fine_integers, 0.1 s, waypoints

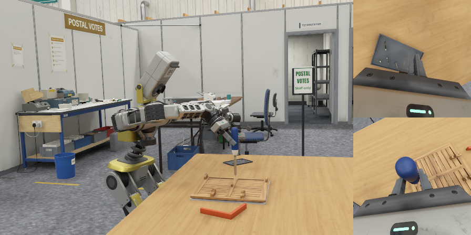R 573 -16 201, 70 8 -70, 11 -99 0, 33. L 426 329 63, 21 -25 -95, -24 -95 20, 10. Base. Camera 1326 -1593 529, -56 82 -12, 83 56 -4
57338,-1647,20116,-28525,-1614,-11875,3294,42555,32937,6299,28740,-3164,3454,1041,0,0,0

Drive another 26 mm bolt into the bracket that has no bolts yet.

57336,-1635,20318,-28516,-1612,-11897,2354,40931,36544,5493,30415,-999,1522,2040,-57,8,-4
